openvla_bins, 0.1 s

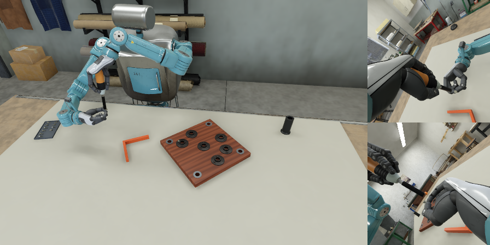R -344 -54 1028, 89 -40 20, 41 56 -72, 0, tips 18 40 106, 19 54 108, 7 45 64. L -347 -141 939, -1 85 53, 75 -34 56, 21, tips 15 -22 125, 24 -59 126, 6 -58 126. Base. Camera 1550, -3 -78 -63

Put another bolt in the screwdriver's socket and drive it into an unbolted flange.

128 128 128 128 128 128 0 128 128 128 128 128 128 128 128 128 128 128 128 128 128 128 16 128 128 128 128 128 128 128 128 128 128 128 128
